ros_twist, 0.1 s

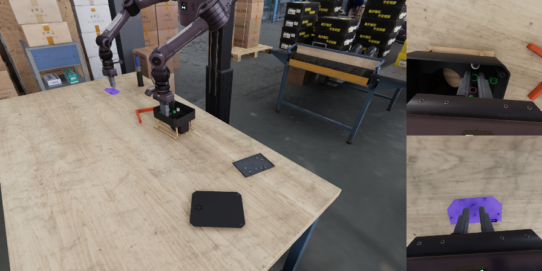R 494 -418 801, -1 0 -100, -12 99 0, 20. L 463 229 842, -1 0 -100, 15 -99 0, 15. Base. Camera 958 1143 1394, -53 -64 -55, -78 63 1

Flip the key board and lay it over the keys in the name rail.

right_twist: {linear: {x: 0.004, y: 0.001, z: -0.053}, angular: {x: 0.00, y: 0.00, z: 0.00}}
right_gripper: {position: 0.020}
left_twist: {linear: {x: 0.000, y: 0.000, z: 0.000}, angular: {x: 0.00, y: 0.00, z: 0.00}}
left_gripper: {position: 0.000}
cmd_vel: {linear: {x: 0.000, y: 0.000}, angular: {z: 0.00}}
